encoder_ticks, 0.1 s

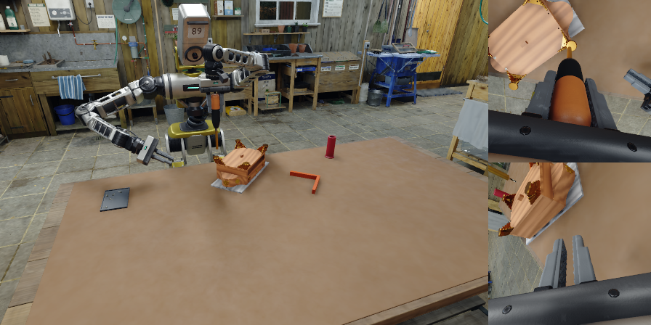R joints 38 69 -54 109 -53 43 -24, 426 -169 865, 24 85 -46, 59 -51 -63, 10. L joints 115 11 -90 68 -69 103 60, 476 25 1080, 0 -1 -100, 0 -100 1, 33. Torso joints 340. Base. Camera 1610 -195 1407, -86 25 -44, 29 96 0
2478,2838,1438,3286,1441,2532,1779,10,3352,2169,1023,2819,1268,3216,2726,33,340,0,0,2048

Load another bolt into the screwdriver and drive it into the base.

2563,2850,1385,3256,1373,2591,2053,10,3338,2202,1012,2807,1248,3215,2677,0,340,0,0,2048
